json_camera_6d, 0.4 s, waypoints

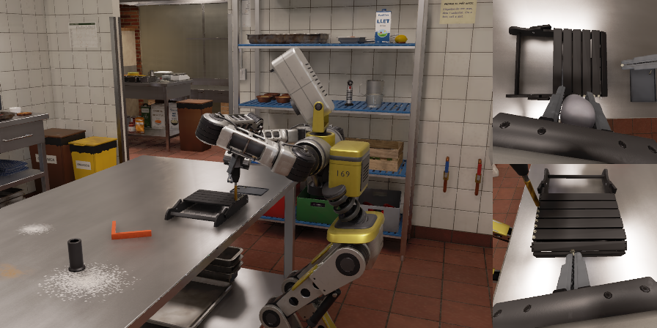R -66 66 2114, -28 85 -44, -96 -22 18, 2. L -49 20 1929, -35 82 44, 55 -20 81, 34. Base. Camera 653, -1 -97 -24
{"right": {"position": [-0.066, 0.066, 2.114], "rotation": [-0.058, -0.471, -0.880, -0.958, -0.221, 0.181], "gripper": 0.002}, "left": {"position": [-0.049, 0.020, 1.929], "rotation": [-0.754, -0.532, 0.384, 0.553, -0.199, 0.809], "gripper": 0.034}, "base": [0.000, 0.000, 0.000]}

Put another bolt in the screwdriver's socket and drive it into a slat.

{"right": {"position": [-0.113, 0.084, 2.037], "rotation": [-0.215, -0.743, -0.634, -0.897, -0.107, 0.430], "gripper": 0.000}, "left": {"position": [-0.049, 0.021, 1.930], "rotation": [-0.754, -0.532, 0.384, 0.553, -0.200, 0.809], "gripper": 0.024}, "base": [0.000, 0.000, 0.000]}
